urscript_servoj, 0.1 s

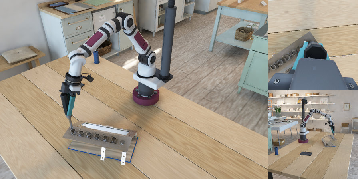R joints -1 29 84 -20 55 0, 527 -12 227, 35 -6 -94, -19 -98 -1, 28. Camera 838 678 850, -59 -55 -59, -68 73 0
servoj([-0.0101, 0.5112, 1.4627, -0.3515, 0.9521, 0.0000])
rq_move(166)

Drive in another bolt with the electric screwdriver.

servoj([-0.0080, 0.5172, 1.4643, -0.3421, 0.9489, -0.0041])
rq_move(255)
